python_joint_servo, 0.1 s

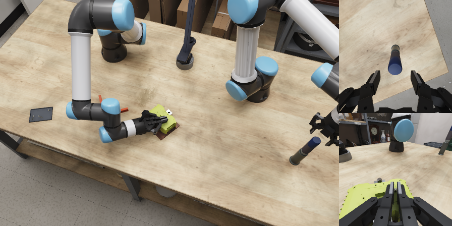R joints 15 37 95 71 33 22, 437 28 88, -68 69 -26, 70 71 5, 6. L joints -56 -12 113 100 90 -86, 392 670 266, 0 0 -100, 50 87 0, 62. Camera 1011 281 1221, -47 -18 -86, -34 94 -1
right.servo_j([0.260, 0.648, 1.660, 1.238, 0.577, 0.377])
right.gripper.move(0.006)
left.servo_j([-0.974, -0.215, 1.968, 1.747, 1.569, -1.499])
left.gripper.move(0.062)

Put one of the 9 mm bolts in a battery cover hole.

right.gripper.move(0.021)
